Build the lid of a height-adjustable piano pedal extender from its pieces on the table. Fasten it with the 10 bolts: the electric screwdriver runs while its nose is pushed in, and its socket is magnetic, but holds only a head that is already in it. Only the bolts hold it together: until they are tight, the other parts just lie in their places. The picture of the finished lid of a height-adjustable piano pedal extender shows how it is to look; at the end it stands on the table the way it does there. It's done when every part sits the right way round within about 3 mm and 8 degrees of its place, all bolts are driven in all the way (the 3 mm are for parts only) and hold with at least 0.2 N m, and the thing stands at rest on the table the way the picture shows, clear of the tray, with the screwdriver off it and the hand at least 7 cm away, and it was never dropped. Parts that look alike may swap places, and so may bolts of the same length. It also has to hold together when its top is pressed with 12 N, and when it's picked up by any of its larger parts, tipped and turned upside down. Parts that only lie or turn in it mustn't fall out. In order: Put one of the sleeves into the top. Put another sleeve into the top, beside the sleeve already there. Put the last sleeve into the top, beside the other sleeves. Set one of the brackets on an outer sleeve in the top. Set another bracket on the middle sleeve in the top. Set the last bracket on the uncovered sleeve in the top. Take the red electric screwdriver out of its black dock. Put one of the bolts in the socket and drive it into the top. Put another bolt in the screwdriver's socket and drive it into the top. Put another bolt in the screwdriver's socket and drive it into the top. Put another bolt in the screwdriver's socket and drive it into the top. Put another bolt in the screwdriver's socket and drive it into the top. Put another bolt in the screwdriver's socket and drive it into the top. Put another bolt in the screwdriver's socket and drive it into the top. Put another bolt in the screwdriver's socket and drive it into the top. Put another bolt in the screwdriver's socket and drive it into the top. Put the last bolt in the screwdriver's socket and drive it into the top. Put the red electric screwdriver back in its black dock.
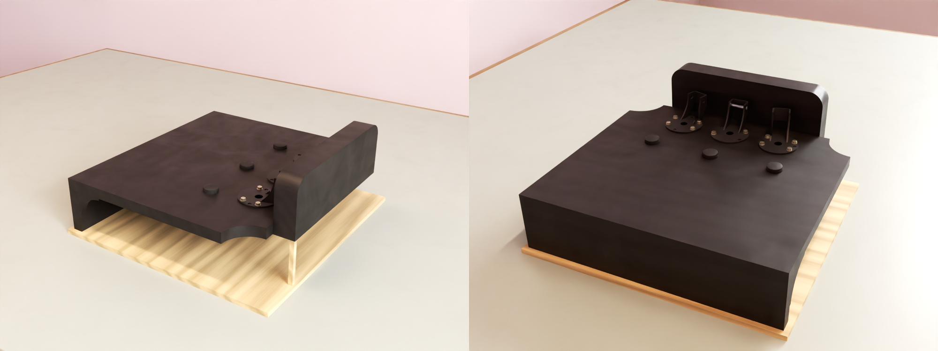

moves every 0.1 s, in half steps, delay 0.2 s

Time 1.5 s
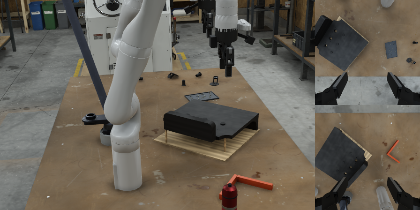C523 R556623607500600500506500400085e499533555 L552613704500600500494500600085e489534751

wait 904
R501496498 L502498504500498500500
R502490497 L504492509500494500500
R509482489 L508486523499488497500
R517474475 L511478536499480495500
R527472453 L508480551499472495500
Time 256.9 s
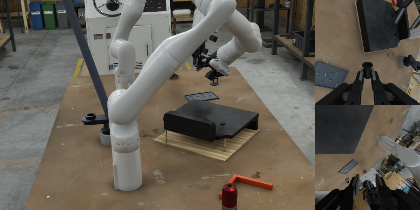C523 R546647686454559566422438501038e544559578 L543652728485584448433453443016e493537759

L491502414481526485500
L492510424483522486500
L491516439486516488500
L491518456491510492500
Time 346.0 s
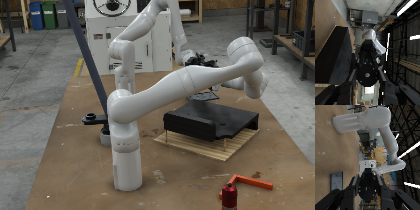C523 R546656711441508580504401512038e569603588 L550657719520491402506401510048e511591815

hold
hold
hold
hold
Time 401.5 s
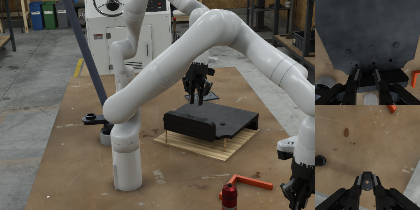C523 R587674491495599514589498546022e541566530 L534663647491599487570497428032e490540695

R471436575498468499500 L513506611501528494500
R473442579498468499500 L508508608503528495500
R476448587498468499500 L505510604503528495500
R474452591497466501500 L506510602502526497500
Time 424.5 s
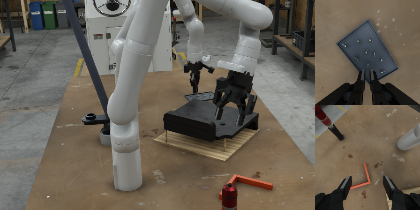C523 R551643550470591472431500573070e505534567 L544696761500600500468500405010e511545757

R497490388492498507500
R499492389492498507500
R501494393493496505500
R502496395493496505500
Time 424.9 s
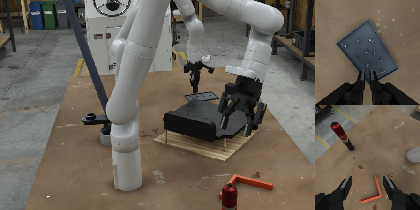C523 R552640527467589467430500571070e508535562 L544696761500600500468500405010e511545757

R499500396493498508500
R495504400492498507500
R490510409493498505500
R486518423494496503500
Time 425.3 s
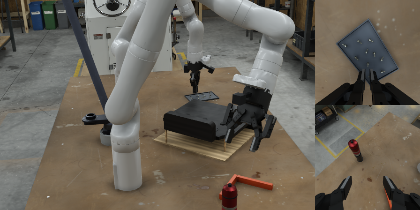C523 R552639504463585463428500570070e513538556 L544696761500600500468500405010e511545757

R486526437
R484532459496498502500
R484530475
R489522487
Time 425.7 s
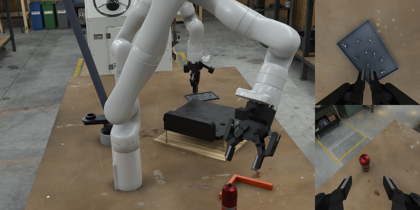C523 R549643487461583459427500569070e517541550 L544696761500600500468500405010e511545757

R493514492
R496510495
hold
R499500497
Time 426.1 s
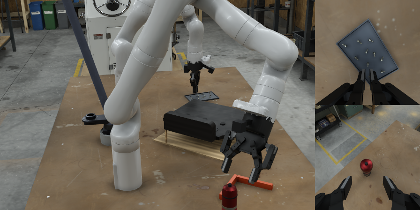C523 R546648483460582458427500569070e518542548 L544696761500600500468500405010e511545757

hold
hold
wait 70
R498506499 L500502500
R496512495 L501504498
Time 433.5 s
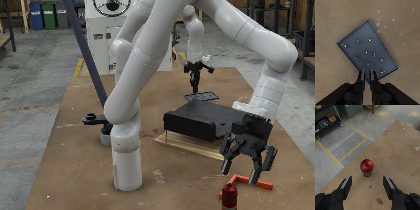C523 R546649482461582458427500568070e518542548 L544696761500600500469500405010e511545757

R493522489 L499508497500502500500
R488528484 L500512500
R485538482 L499514502500502500500
R481542480 L500514500500502500500
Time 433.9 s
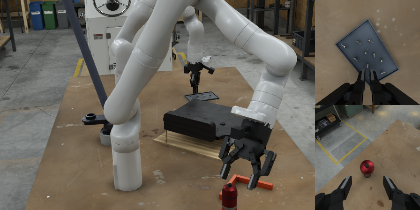C523 R545652481461582458427500568070e519543547 L544697760500600500468500405010e512545757

R481540480 L500512500
R485530482 L501510498
R489520487 L500508500
R492514491 L498506499
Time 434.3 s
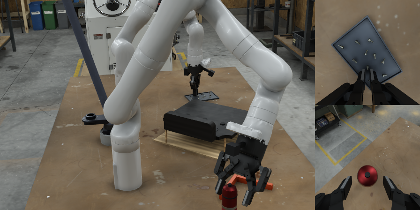C523 R541660477460582458427500568070e522545544 L544700761500600500467500406010e514547758

R496506495 L500504500
hold
R500502500
R500500500500500500460
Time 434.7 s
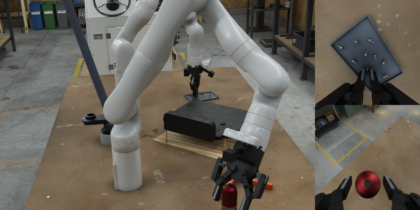C523 R540663475460582458427500568070e522546542 L544701761500600500467500406010e515548758

R500500500500500500460
R500500500500500500460 L501504498
R500500500500500500460
R500500500500500500490
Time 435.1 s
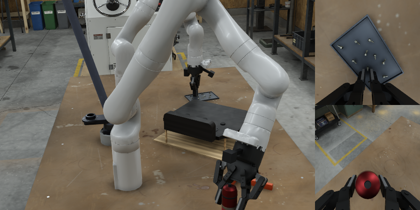C523 R540663475461582458427500568041e522546542 L544701761500600500467500406010e515548758

R500500500500500500490
R500500500500500500490 L501504498500500500495
L501504498500500500495
L501504498500502500495
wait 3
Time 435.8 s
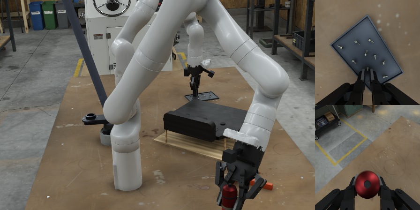C523 R540663475460582458427500568037e522546542 L544701760500600500467500406010e515548757

hold
L500498500
hold
L500504500
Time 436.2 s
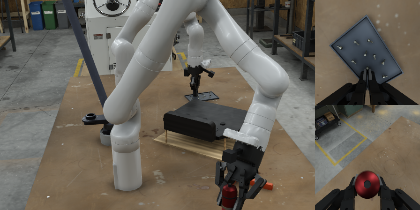C523 R540663475460582458427500568037e522546542 L544701760500600500466500406002e516548757

L500506500
hold
hold
hold
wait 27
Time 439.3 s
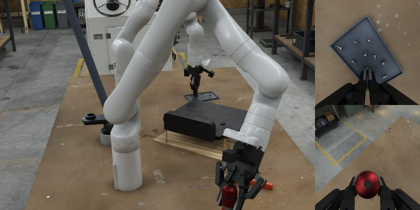C523 R540663475460582458427500568037e522546542 L544701760500600500466500406002e516548757

hold
hold
hold
hold
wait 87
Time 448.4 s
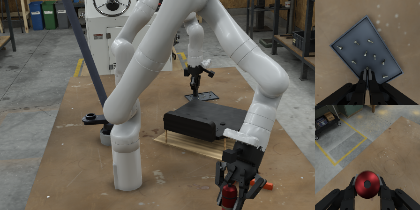C523 R540663475460582458427500568037e522546542 L544701760500600500466500406002e516548757

hold
hold
hold
hold
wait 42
